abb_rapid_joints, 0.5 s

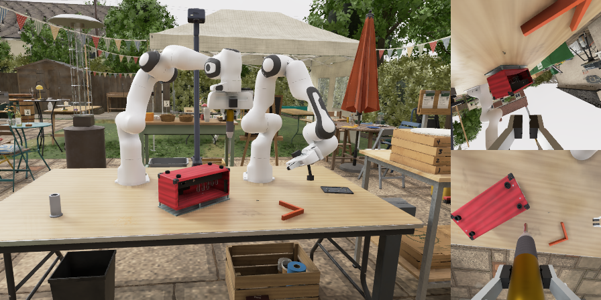R joints -63 -22 106 97 22 78 -148, 416 125 1160, -3 0 -100, -12 99 1, 34. L joints -23 4 -15 154 63 76 -1, 395 423 920, 29 -87 -40, 93 14 35, 8. Camera 1767 -81 1281, -97 14 -19, 13 99 2
T_ROB_R: MoveAbsJ [-63.2,-21.7,106.1,97.5,22.2,78.2,-147.7], vmax, fine, tool0;
T_ROB_R: g_MoveTo 33.7;
T_ROB_L: MoveAbsJ [-23.0,4.1,-15.2,153.9,63.3,76.3,-1.5], vmax, fine, tool0;
T_ROB_L: g_MoveTo 7.9;

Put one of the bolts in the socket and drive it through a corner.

T_ROB_R: MoveAbsJ [-31.8,-15.0,72.5,112.8,15.5,73.8,-151.4], vmax, fine, tool0;
T_ROB_R: g_MoveTo 23.7;
T_ROB_L: MoveAbsJ [-22.8,5.2,-16.1,149.3,51.5,60.8,-15.6], vmax, fine, tool0;
T_ROB_L: g_MoveTo 8.9;
